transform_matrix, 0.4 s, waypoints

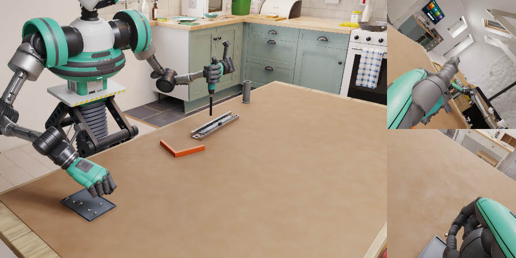R 556 -340 50, 4 26 -96, 95 28 12, 0, tips 18 40 106, 19 52 108, 6 45 63, -10 43 56, -22 42 51. L 402 252 282, -41 -91 4, -91 41 -3, 0, tips 65 -95 79, 22 -47 82, 5 -45 82, -11 -39 79, -29 -51 78. Base. Camera 1334 -842 658, -60 69 -41, 75 66 1
right matrix: -0.305 0.952 0.038 0.556 0.922 0.285 0.263 -0.340 0.240 0.115 -0.964 0.050; gripper: 0.000; thumb: 0.018 0.040 0.106; index: 0.019 0.052 0.108; middle: 0.006 0.045 0.063; ring: -0.010 0.043 0.056; little: -0.022 0.042 0.051
left matrix: -0.011 -0.911 -0.413 0.402 0.049 0.412 -0.910 0.252 0.999 -0.030 0.040 0.282; gripper: 0.000; thumb: 0.065 -0.095 0.079; index: 0.022 -0.047 0.082; middle: 0.005 -0.045 0.082; ring: -0.011 -0.039 0.079; little: -0.029 -0.051 0.078
base: 0.000 0.000 0.000

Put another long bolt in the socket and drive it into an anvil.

right matrix: -0.288 0.958 -0.008 0.550 0.859 0.262 0.440 -0.304 0.423 0.120 -0.898 0.064; thumb: 0.020 0.055 0.096; index: 0.023 0.037 0.097; ring: -0.011 0.043 0.056
left matrix: -0.008 -0.887 -0.461 0.418 0.042 0.460 -0.887 0.164 0.999 -0.026 0.034 0.308; thumb: 0.064 -0.096 0.080; index: 0.022 -0.047 0.079; middle: 0.005 -0.045 0.079; ring: -0.011 -0.040 0.076
